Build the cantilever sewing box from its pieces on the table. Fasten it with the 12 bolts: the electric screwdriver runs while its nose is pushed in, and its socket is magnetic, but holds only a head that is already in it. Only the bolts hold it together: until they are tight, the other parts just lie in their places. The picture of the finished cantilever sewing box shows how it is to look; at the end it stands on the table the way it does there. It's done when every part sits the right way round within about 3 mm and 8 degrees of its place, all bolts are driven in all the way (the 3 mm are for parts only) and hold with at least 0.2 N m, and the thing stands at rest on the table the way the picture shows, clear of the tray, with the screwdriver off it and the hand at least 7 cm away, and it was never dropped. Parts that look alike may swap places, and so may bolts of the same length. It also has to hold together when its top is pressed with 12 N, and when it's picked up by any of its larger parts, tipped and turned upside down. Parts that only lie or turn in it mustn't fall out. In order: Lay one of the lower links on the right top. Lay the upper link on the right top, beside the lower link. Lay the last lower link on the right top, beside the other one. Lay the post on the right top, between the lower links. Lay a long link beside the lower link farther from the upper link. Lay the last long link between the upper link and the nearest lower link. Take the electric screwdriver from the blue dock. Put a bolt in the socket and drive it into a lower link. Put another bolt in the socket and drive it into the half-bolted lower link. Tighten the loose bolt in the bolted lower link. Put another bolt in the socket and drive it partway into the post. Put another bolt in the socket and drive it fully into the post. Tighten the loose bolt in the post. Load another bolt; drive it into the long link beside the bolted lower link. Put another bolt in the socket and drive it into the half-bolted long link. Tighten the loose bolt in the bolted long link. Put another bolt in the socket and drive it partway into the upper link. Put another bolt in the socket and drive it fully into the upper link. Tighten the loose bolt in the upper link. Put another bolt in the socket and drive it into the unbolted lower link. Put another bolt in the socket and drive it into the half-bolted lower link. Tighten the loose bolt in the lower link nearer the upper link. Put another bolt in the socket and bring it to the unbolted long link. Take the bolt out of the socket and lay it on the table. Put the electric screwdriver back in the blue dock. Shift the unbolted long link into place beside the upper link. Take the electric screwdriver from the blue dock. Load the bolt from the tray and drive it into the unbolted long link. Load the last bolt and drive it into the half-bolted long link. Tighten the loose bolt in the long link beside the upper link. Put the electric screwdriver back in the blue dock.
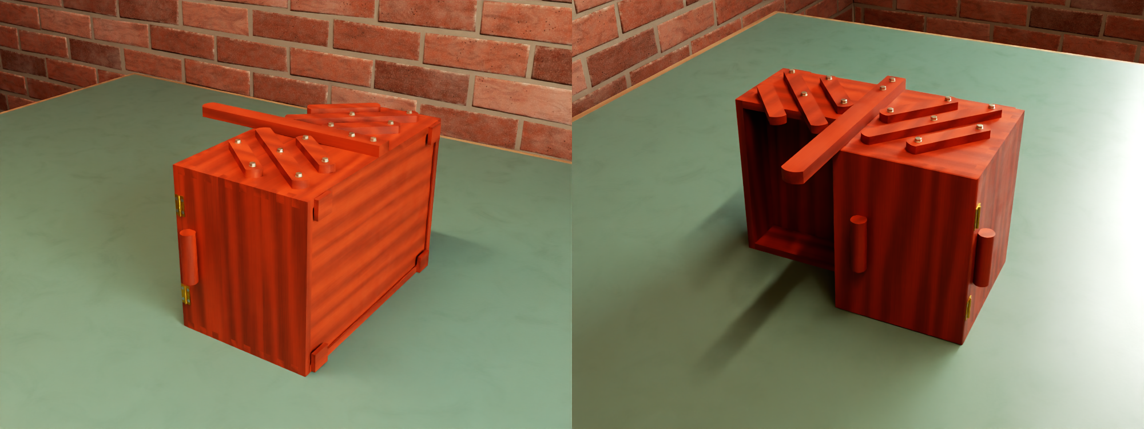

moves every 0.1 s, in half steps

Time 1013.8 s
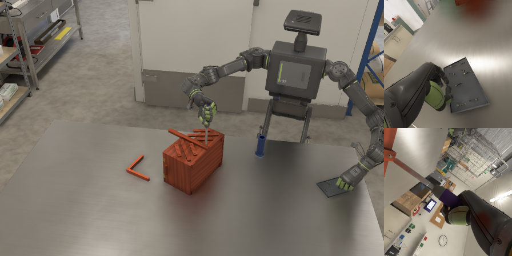C537 R515739584482514403598512484000t536563603i520536570m505535569r490532564l479538554e523749700 L680828578495599509588500548000t518464606i519441608m506457574r490460566l478461560e736782651

hold
Rr499511488l501500500
hold
Rm501509490
hold
hold
Rr499511488
hold
hold
hold
Rm500509489
hold
hold
hold
hold
Rm499509489r500511488
Rl501500501
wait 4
Rr499511488
hold
hold
hold
Rm500509489
R501500502
R503506500r498511487l500501500
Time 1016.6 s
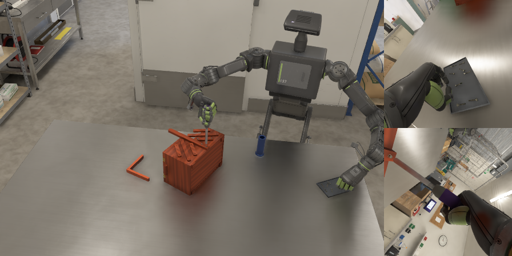C537 R515740584482514403598512484000t536563603i520536570m505535569r491532564l479538555e524749700 L680828578495599509588500548000t518464606i519441608m506457574r490460566l478461560e736782651

R503508500
R501508502
R501506502l501500500
R501504502
Ri501508487
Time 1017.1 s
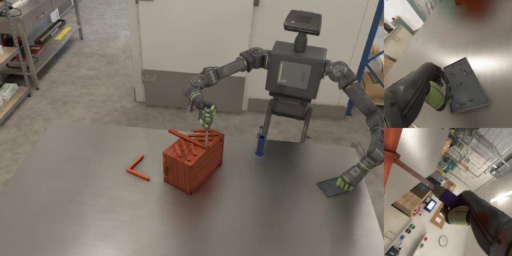C537 R515742583482514403598512484000t536563603i520536570m505535569r490532564l479538555e524751700 L680828578495599509588500548000t518464606i519441608m506457574r490460566l478461560e736782651

hold
Rm501509490
Rr499511488l501499500
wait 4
R501498502m500509489
R501502502
R501506502i501508488r500511487
R500510503
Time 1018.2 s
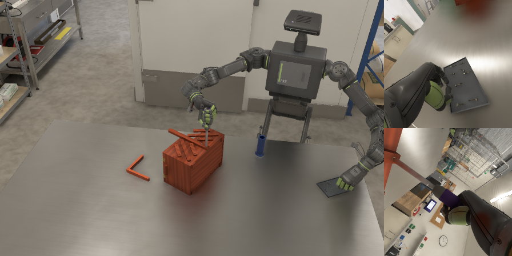C537 R515743583482514403598511484000t535563603i520536570m506535569r491532564l479538555e524751700 L680828578495599509588500548000t518464606i519441608m506457574r490460566l478461560e736782651

R501512502
Rl501501500
R500510500m499509490r499511488
R500510500
R500508500500500500500
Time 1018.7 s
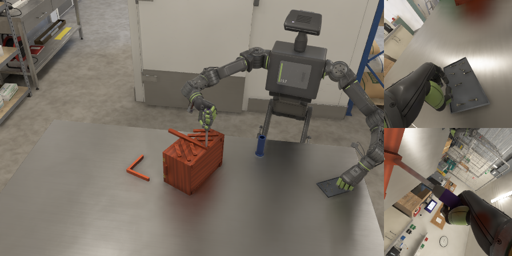C537 R515744583482515403598512484000t535563603i520536570m505535569r491532564l479538555e524751699 L680828578495599509588500548000t518464606i519441608m506457574r490460566l478461560e736782651

R500508500
R500510500
Ri502508488
Rm500508489
R498510501
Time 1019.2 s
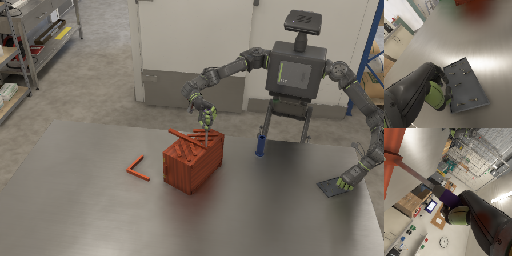C537 R515744583483515403598512484000t535563603i520536570m505535569r491532565l479538555e524751699 L680828578495599509588500548000t518464606i519441608m506457574r490460566l478461560e736782651

R500510503
Rm501508489l501500499
hold
hold
Rr499511487
hold
hold
Rl501500500
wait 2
R500508500
R501506502m500509489
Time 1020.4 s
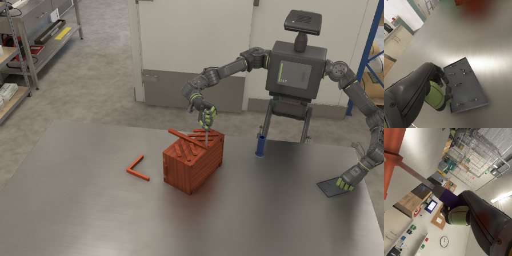C537 R515744583482515403598512484000t535563603i520536570m506535569r491532564l479538554e524751699 L680828578495599509588500548000t518464606i519441608m506457574r490460566l478461560e736782651

R500502503
R500498503i501508488
R500494503
R501490504l501500501
R501480504
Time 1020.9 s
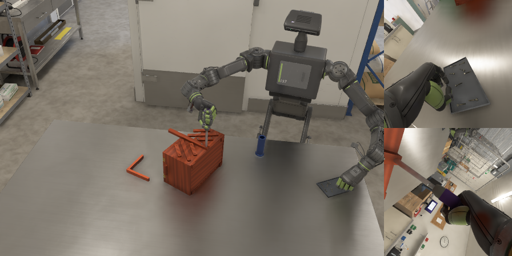C537 R515743583482515403598512484000t535563603i520536570m506535569r491532564l479538554e524750699 L680828578495599509588500548000t518464606i519441608m506457574r490460566l478461560e736782651

R501468504497502500500
R502454506
R504450505m499509490
R503454503
R501468502
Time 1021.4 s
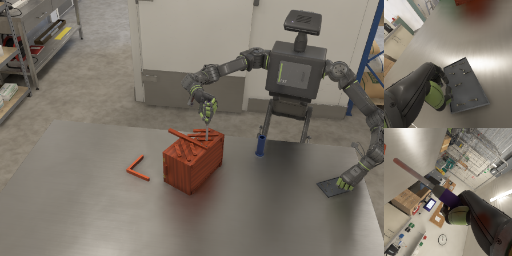C537 R515733583481514403598512483000t535563603i520536570m505535569r491532564l479538555e524745699 L680828578495599509588500548000t518464606i519441608m506457574r490460566l478461560e736782651

R501482502
hold
R501496504
hold
Rm500508489l501500500
hold
hold
hold
Ri501508487
hold
hold
hold
Rm501509489
Rr498511488
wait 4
Rm500509490
Rl501500499
Rr499511488
hold
hold
hold
Ri502508488m499509489
hold
Rl501500500
hold
Ri501508488r499511488
hold
hold
hold
Rm500509489
hold
Rr500511488
hold
hold
hold
Rm501509489
hold
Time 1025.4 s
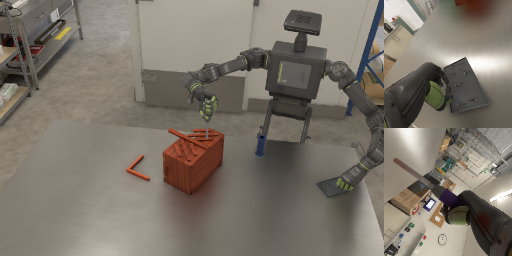C537 R515731583481514403598512483000t536563603i520536570m506535569r491532564l479538555e525744698 L680828578495599509588500548000t518464606i519441608m506457574r490460566l478461560e736782651

Rl501500501
Rr499511487
hold
hold
Rm500509489
hold
Rr498511488
Rm499509489
hold
hold
Rl501500500
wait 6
Rr499511487
hold
Rm500509489
Rl500501499
hold
hold
Rm501509489l501500500
hold
Rr500511488
hold
Rl501499500
hold
hold
Rm500509489
hold
Rr499511488
Rm499509489 L500498503e503494497
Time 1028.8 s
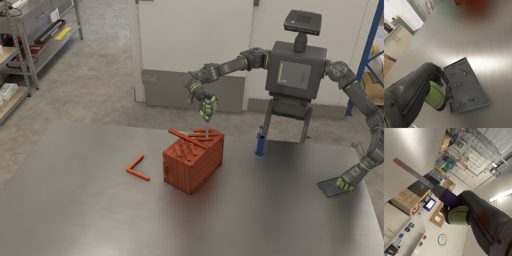C537 R515731583481514403598512483000t536563603i520536570m506535569r491532564l479538554e525744698 L680828578495599509588500548000t518464606i519441608m506457574r490460566l478461560e736782651

L497500505
L498500507498500501500
Rr498511488 L496500508498500504500
Rl501501500 L498502510
L496504511498500501500
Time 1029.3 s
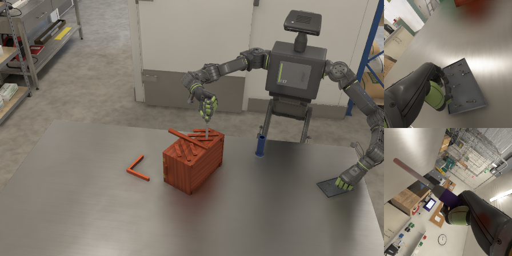C537 R515731583481514403598512483000t535563603i520536570m505535569r491532564l479538554e525744698 L679829580493599509588502548000t518464606i519441608m506457574r490460566l478461560e738782652

L495502509497500503500
L495502509498500504500
L498504510
L498504510498500504500
L498502510
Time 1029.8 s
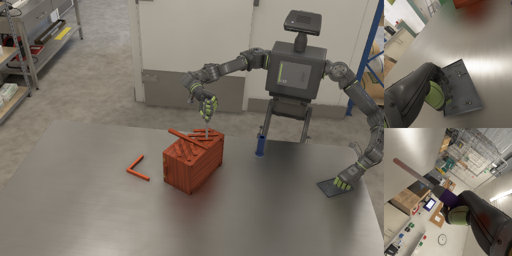C537 R515731583481514403598512483000t535563603i520536570m505535569r490532564l479538554e525744698 L678830582490599507588505548000t518464606i519441608m506457574r490460566l478461560e739783654

Rm500509489 L496502511498502501500
Rr499511487 L496502508497502503500
L496506508
L498506507500500503500
L498506507
